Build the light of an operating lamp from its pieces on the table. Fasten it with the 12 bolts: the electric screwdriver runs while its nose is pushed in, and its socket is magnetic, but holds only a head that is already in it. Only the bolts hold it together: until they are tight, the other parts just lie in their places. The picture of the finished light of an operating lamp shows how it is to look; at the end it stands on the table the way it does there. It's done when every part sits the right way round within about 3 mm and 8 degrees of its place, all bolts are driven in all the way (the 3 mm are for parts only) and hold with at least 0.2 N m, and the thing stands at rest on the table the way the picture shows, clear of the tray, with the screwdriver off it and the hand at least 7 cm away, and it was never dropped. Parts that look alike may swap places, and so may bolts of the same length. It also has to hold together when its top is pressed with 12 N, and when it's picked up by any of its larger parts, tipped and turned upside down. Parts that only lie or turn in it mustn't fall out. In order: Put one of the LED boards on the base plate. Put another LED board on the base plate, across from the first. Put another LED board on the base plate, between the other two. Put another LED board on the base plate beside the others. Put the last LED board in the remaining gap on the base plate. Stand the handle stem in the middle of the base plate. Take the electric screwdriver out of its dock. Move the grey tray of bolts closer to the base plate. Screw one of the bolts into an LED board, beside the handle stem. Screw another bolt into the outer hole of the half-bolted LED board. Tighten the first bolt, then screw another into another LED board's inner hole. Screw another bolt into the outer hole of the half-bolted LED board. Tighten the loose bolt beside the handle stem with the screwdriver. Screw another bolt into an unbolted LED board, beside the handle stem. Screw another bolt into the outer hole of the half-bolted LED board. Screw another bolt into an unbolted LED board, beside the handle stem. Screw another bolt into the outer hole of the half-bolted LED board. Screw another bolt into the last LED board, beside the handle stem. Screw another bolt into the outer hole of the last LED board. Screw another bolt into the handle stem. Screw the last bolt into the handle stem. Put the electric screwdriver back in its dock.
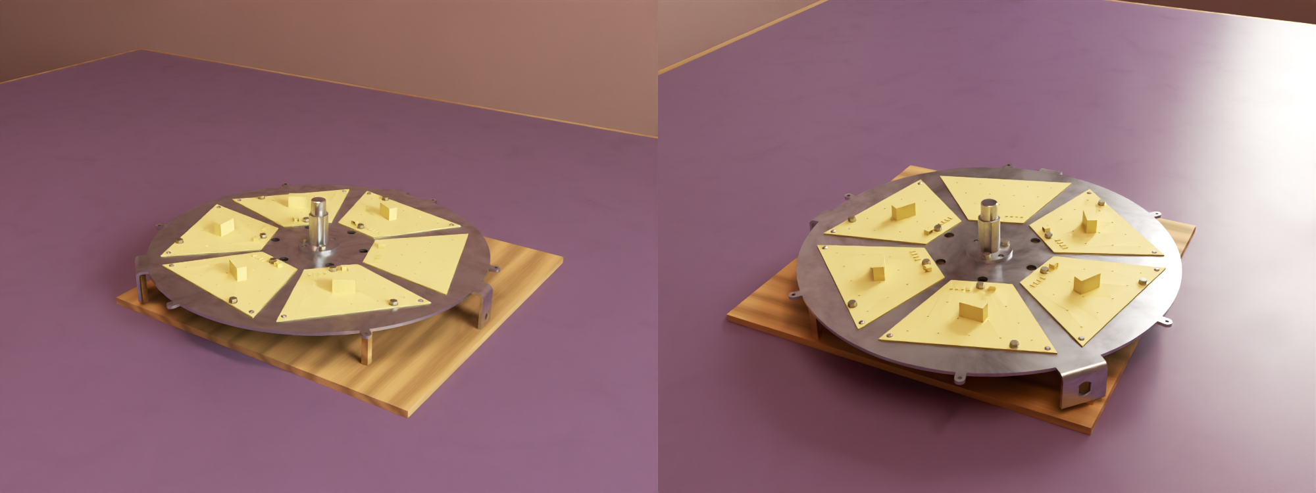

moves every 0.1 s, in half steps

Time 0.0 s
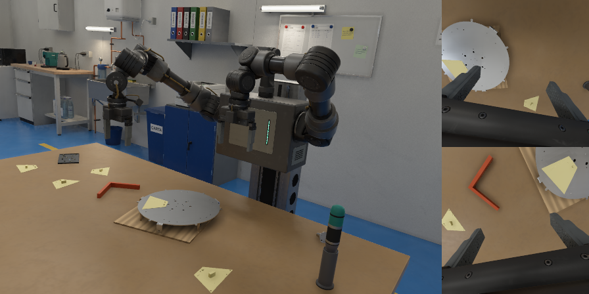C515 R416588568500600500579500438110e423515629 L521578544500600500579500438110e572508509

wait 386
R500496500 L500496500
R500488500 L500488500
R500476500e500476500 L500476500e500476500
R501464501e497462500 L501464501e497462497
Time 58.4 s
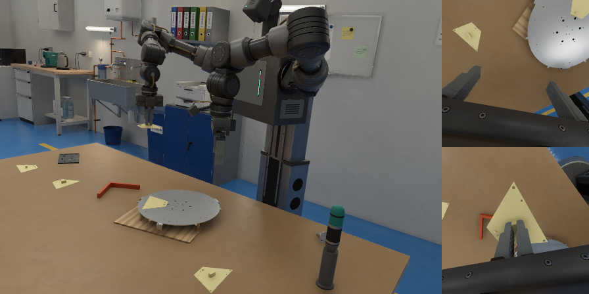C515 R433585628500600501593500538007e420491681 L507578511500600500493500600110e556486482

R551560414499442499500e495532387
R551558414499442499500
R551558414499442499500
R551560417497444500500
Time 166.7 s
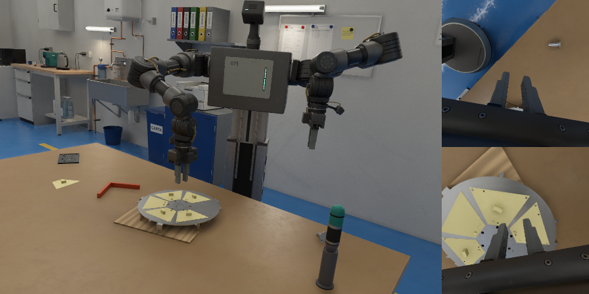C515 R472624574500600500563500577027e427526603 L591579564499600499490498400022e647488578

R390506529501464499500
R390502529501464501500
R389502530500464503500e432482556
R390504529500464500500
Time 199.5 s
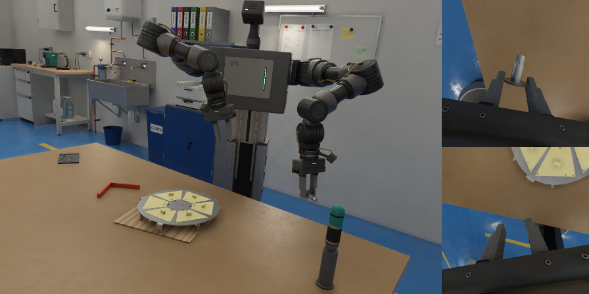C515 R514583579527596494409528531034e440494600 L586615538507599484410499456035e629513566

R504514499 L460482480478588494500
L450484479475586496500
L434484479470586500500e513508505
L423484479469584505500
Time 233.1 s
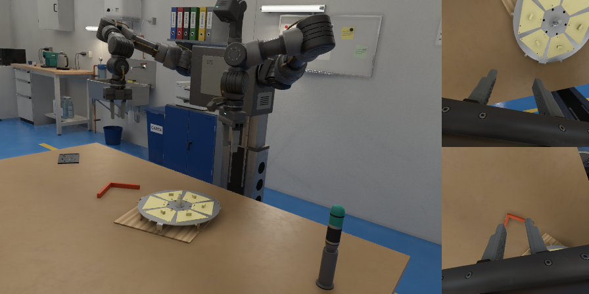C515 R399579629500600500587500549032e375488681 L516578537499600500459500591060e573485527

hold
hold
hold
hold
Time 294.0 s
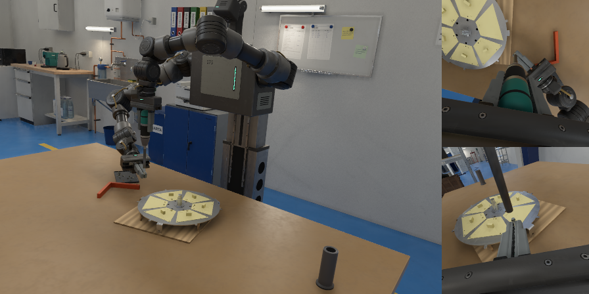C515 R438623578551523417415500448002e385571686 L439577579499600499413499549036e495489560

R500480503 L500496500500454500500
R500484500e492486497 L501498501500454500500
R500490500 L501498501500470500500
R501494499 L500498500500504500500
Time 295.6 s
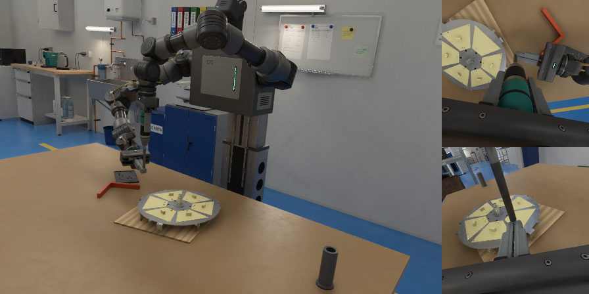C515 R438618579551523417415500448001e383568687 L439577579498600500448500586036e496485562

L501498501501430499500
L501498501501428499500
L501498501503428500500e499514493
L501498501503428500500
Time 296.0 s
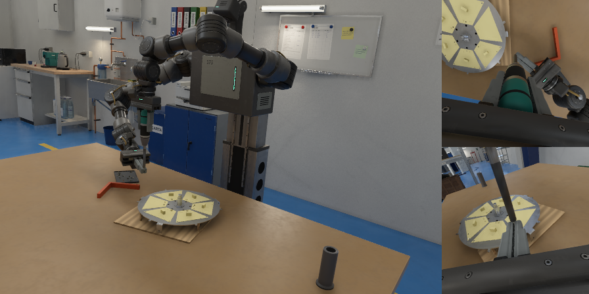C515 R438618579551524417415500448001e383568687 L439577579499600500415499552036e495488560

L501498501500428500500
L501498501500428500500e499502501
L501498501501428499500
R501498501 L501498501501428499500e500500500
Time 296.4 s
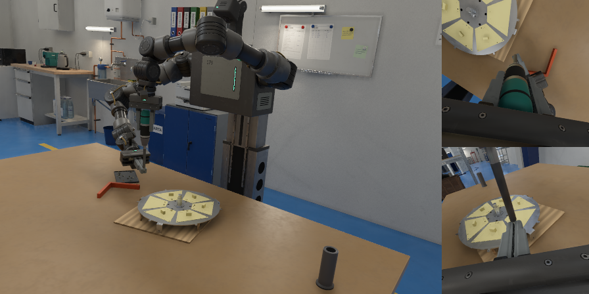C515 R438618579551523417415500448001e383568687 L439577579499600499400499506036e495489560

L501498501500428500500e498496504
L501498501500428500500e500494503
L501498501500440500500
L501498501500464500500
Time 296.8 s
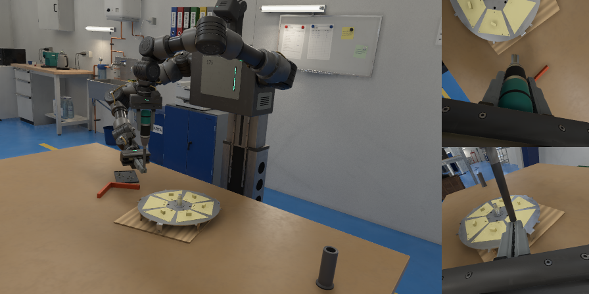C515 R438618579551523417415500448002e383568687 L438577579499600499408499460036e495489560

hold
L500498500
hold
hold
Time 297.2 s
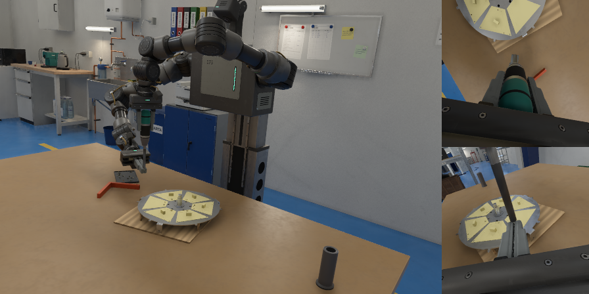C515 R438618579551523417415500448001e383568687 L438577579500600499411499455036e495490560

hold
hold
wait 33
R500500500500500500514
R500500500500500500508
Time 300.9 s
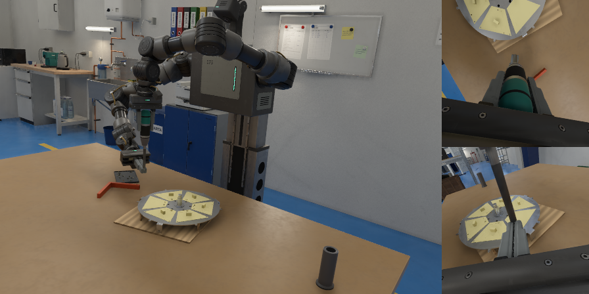C515 R438618579551523417415500448001e383568687 L438577579500600499411499455036e495490560

hold
hold
R500500503
R492496515 L507494496
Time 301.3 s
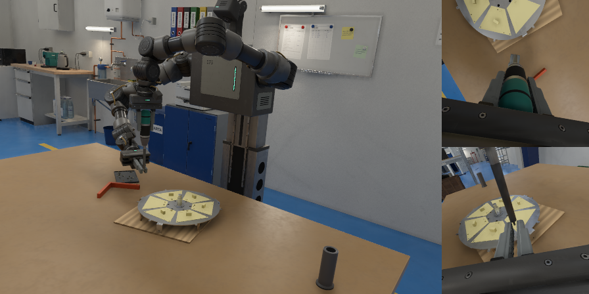C515 R438618579551523417415500448007e383568687 L438577579500600499411499455036e495490560

R481492532503500500500 L513490491
R458496542517510506500 L528492477500504500500
R436504546535524514500 L541500465500510500500
R426514541552536520500 L554508452500514500500
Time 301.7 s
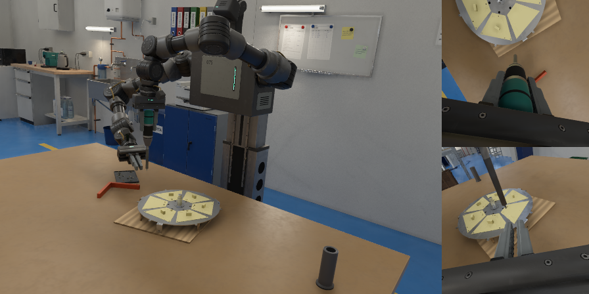C515 R432617585547530417413501451007e379562694 L442577576500600499410499457036e499489555

R425522534563542523500 L561510445500514500500e553496448
R427526539569546521500 L566512441501514499500
R432524550570548516500 L566510441501516499500
R441524566569552509500 L565510444501516499500
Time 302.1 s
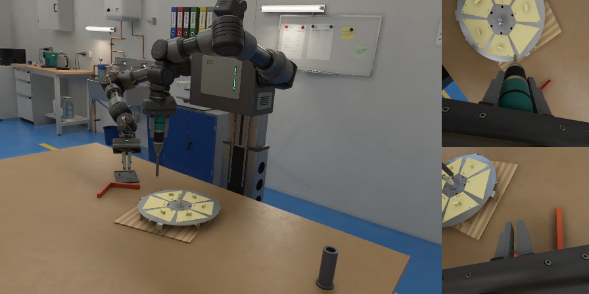C515 R417622594514572432402504483007e374549692 L455580564500600500406500467036e510489545

R449522578568556505500e489434415 L565508444500516500500e565494455
R465522585562558499500 L565508444500514500500
R479518588561562495500 L566510441500514500500
R499520586556566489500 L566510441500514500500
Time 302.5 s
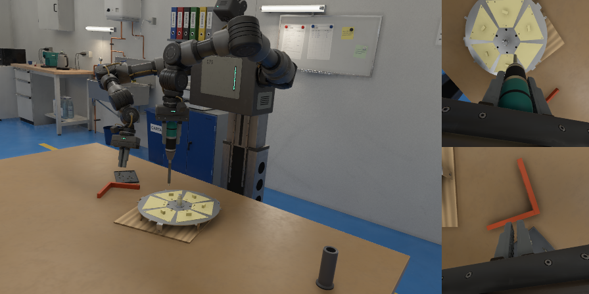C515 R409626610495594465403503523007e373539678 L468582553499600500403499477036e523489537

R512520577549570485500 L564512443500516500500
R526522560539574483500e515496440 L560518447500514500500
R534522548532578481500e516490444 L555530454499512499500e552514476
R534538531522570485500 L536544469499508499500
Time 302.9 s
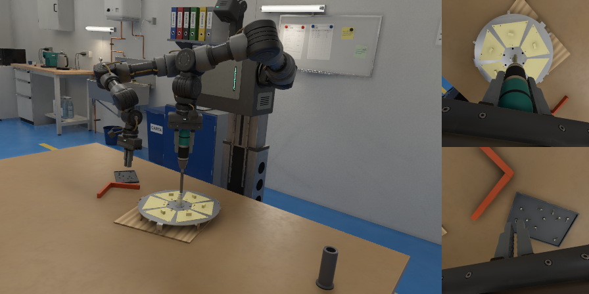C515 R412629621495599491421502561007e375537666 L478585543499600500401499485036e535491530

R526554516515556489500e516526474 L518554484
R517558509507532493500 L503548494500502500500
R504548504 L497534500
R503530503500502500500 L499516501
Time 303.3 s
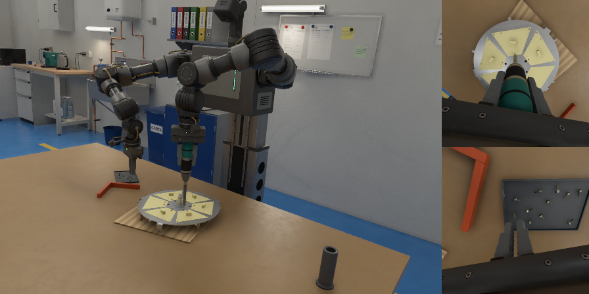C515 R416640625501600501445500584007e378543663 L481596540500600500401500488036e535497529

hold
R503500500
hold
hold
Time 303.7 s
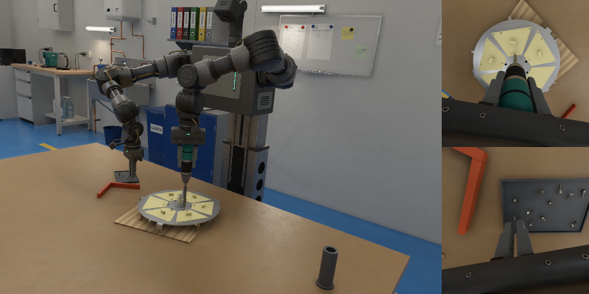C515 R416642625500600500445500584007e378544663 L482597540500600500401500488036e535498528

L499498501
hold
hold
hold
hold
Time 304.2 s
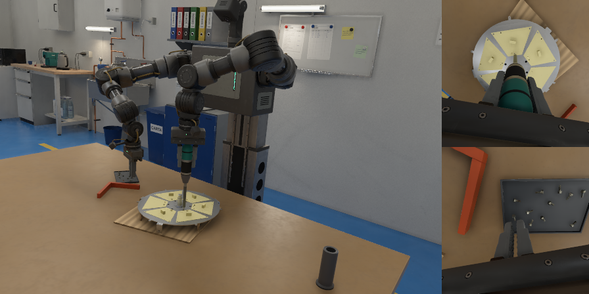C515 R416642625500600500445500584007e378544663 L482597540500600500401500488036e535498528

hold
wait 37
R501506501 L503498500
R504518502 L506502497
R504528502 L507506496
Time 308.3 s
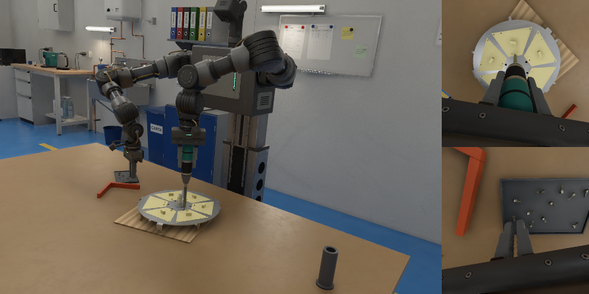C515 R417643625500600500445500584007e379545663 L482597540500600500401500488036e535498528

R503526500
R501518501 L500502500
L499500501
hold
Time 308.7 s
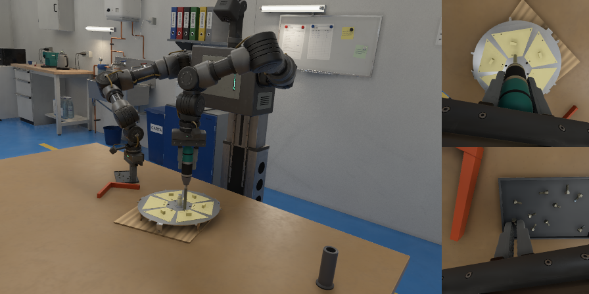C515 R417647625500600500445500584007e380548663 L482598539500600500401500488036e535499528

hold
L500500500
hold
L501498499
L503496500
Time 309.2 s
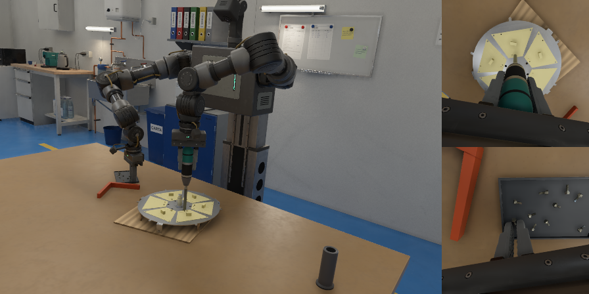C515 R417647625500600500445500584007e380548663 L482599539500600500401500488036e535499528

L504498502
L501498504
L498498504
L496498501
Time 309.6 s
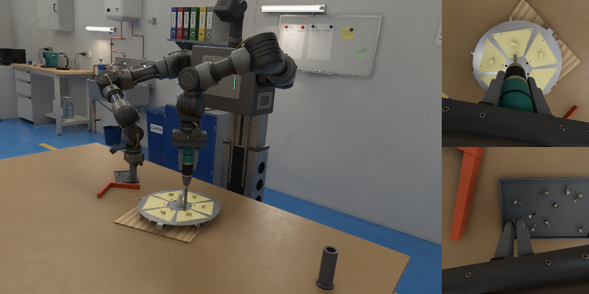C515 R417647625500600500445500584007e379548663 L483599539499600500401499488036e535500528

L496498498
L500498497
L501498499
L503500500
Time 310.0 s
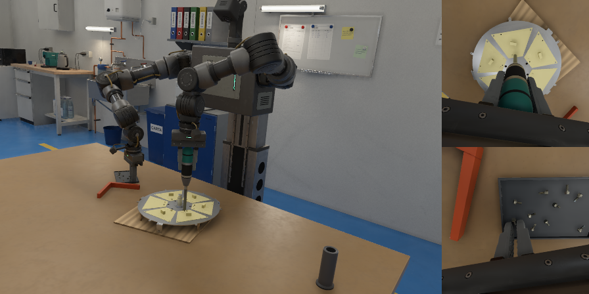C515 R417647625500600500445500584007e379548663 L482599539500600500401500488036e535500528

hold
hold
hold
hold
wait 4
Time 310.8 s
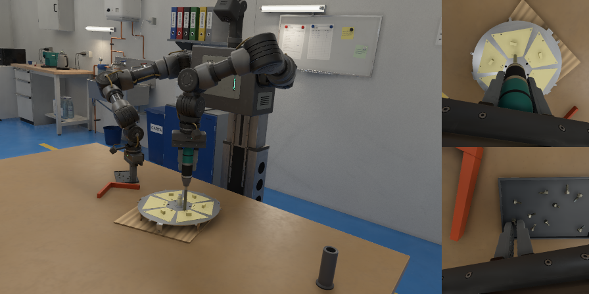C515 R417647625500600500445500584007e380548663 L482599539499600500401499488036e535500528

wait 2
R500502500500500500493
L500498503
hold
L500498503
hold
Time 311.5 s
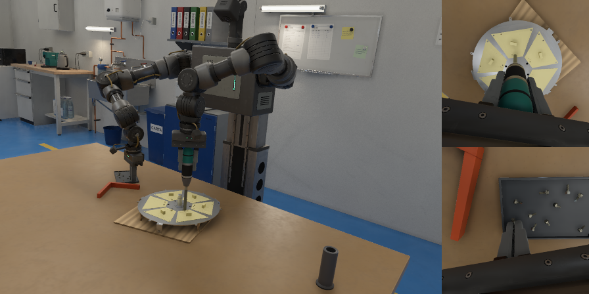C515 R417647625500600500445500584001e380548663 L482599539500600500401500488036e535500528

hold
L499498501
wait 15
L501498501
L501504501
